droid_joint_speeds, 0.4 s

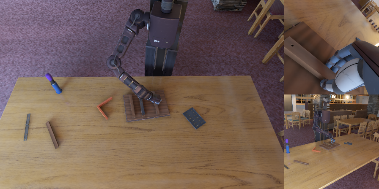R joints 56 25 -100 85 98 -41 -66, 363 33 30, -1 4 -100, -35 94 4, 17, tips 12 24 105, 20 53 106, 5 53 106, -8 35 51, -18 34 46. Torso joints 743. Base. Camera 1021 51 1180, -52 -10 -85, -21 98 2

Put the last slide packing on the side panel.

[0.00, 0.01, 0.00, 0.00, 0.00, 0.00, 0.00, 0.72, -0.001, -0.013, 0.001, 0.000, 0.011, 0.001, 0.000, 0.011, 0.002, 0.000, 0.000, 0.000, 0.000, 0.000, 0.000, 0.000, 0.000, 0.000, 0.000]
